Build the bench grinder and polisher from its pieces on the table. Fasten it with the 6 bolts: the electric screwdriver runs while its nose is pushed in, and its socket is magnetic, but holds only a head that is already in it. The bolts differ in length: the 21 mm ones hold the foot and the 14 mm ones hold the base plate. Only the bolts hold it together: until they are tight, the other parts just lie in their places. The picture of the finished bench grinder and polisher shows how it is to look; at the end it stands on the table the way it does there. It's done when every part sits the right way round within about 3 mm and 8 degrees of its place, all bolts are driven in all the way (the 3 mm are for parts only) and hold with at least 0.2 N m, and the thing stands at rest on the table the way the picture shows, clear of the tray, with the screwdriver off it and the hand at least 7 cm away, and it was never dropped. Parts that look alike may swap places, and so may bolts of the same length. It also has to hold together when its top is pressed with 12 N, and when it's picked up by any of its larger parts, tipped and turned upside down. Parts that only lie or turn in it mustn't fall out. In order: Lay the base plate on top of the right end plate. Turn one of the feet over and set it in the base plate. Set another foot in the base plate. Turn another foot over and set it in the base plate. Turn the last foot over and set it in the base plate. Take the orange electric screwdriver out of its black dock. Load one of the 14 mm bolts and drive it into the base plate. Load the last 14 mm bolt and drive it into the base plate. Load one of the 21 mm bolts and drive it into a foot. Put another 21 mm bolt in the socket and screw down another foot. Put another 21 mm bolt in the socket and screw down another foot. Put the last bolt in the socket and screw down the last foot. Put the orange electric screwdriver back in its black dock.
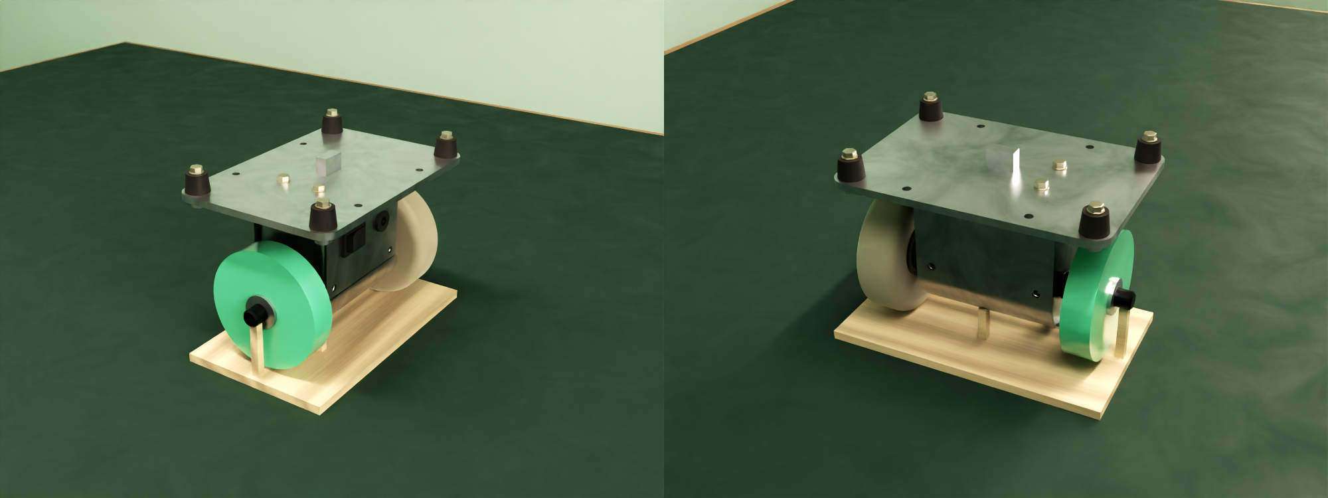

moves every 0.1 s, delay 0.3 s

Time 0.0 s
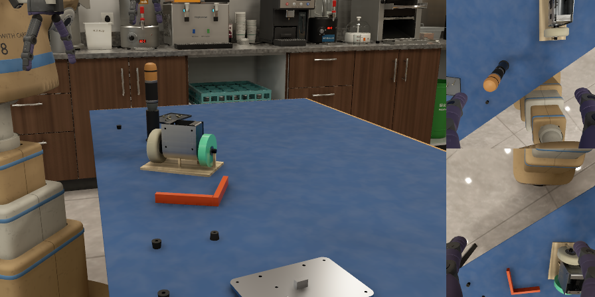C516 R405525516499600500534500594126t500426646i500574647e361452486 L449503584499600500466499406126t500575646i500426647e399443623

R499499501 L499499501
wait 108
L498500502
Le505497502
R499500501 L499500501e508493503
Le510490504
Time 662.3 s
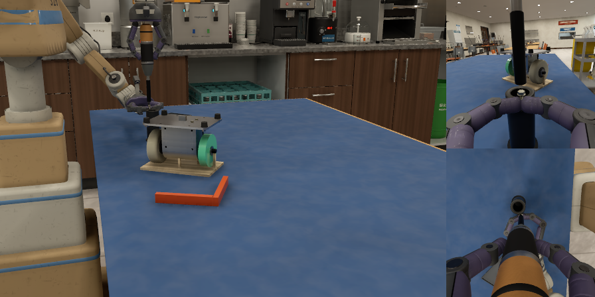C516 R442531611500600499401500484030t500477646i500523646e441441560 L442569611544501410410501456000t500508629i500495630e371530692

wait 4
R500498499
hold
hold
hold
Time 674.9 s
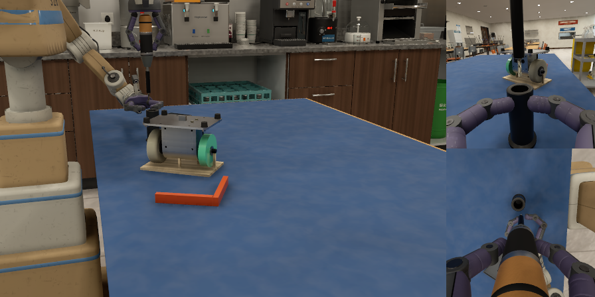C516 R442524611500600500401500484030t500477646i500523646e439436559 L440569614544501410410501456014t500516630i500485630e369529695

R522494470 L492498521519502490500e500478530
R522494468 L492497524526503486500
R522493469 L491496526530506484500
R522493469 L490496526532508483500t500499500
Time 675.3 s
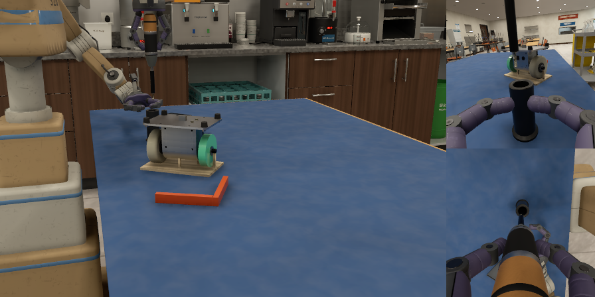C516 R447523606500600500401500484030t500477646i500523646e441435554 L439569618544506410410507457014t500516630i500485630e368527700

R522492469 L491494524532511484500
R521492468 L492493523532513485500
R521493468 L493494524532516486500
R521494467 L493495525532518487500
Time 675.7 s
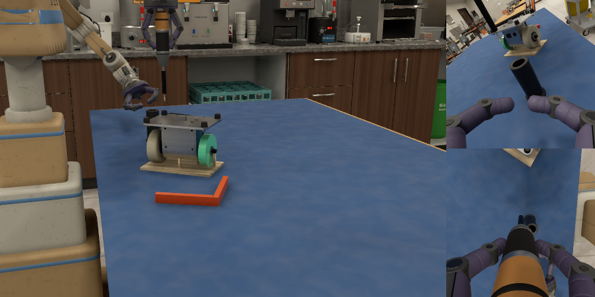C516 R457521593500600500401500484030t500477646i500523646e445434542 L435569629542534416413543474014t500516630i500485630e367514714

R522493468 L492496525531520489500
R523493468499500499500e498496485 L492497524530522490500
R523493469 L493497525529524491500e523471500
R522493470 L493497524529525494500i500501501
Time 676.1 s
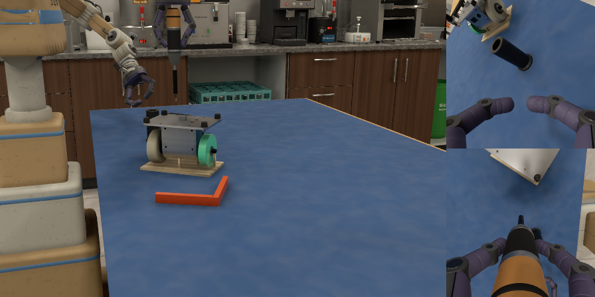C516 R467519580500600500401500484030t500477646i500523646e446433531 L432569639536562430424563517013t500515630i500485630e370500722

R521493470 L493496524528526496500
R520494470 L493495523527527498500i500501500
R522494470 L492496523526529500500
R524493471 L492497522524529502500
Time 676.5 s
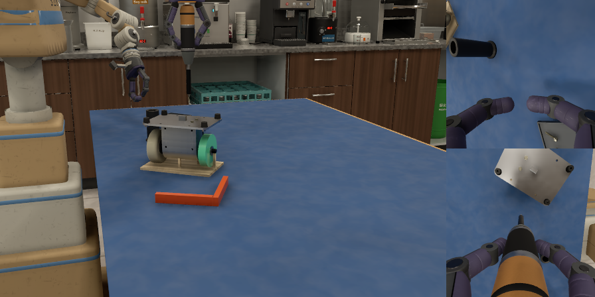C516 R477517567500600500401500484030t500477646i500523646e445432524 L428569651526584452447554565013t500515630i500485630e377488723

R524493471 L494498523523530503500
R522494473 L498499523521532504500t500499500
R516497479 L508501521516534504500e527485474
R509499487 L520505517511537504500
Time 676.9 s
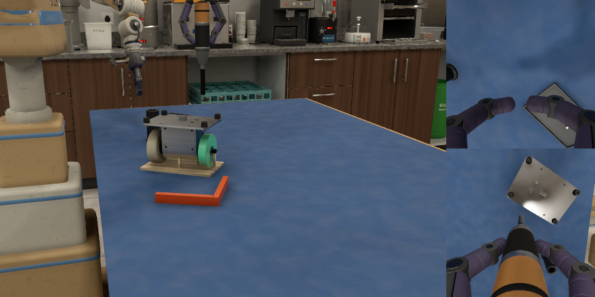C516 R487516554500600500401500484030t500477646i500523646e445433520 L425568663513597477482525595012t500515630i500486631e388479718

R503500495 L532510513506539502500
R499501499 L539517510503540500500
L540521508501537499500
R497497500 L534522506500531499500
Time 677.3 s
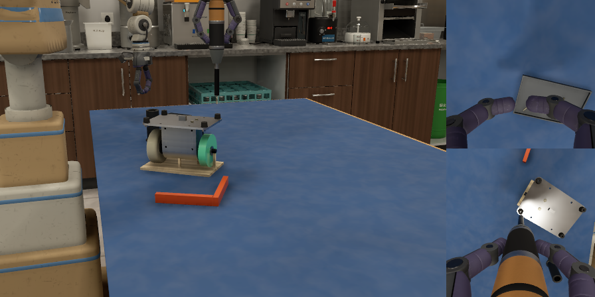C516 R495515545500600500401500484030t500477646i500523646e446433519 L429569674503600498531501595011t500514630i500486631e398473709

L522520502500521499500
L510516500500511499500
L503509499500505499500
L499503500
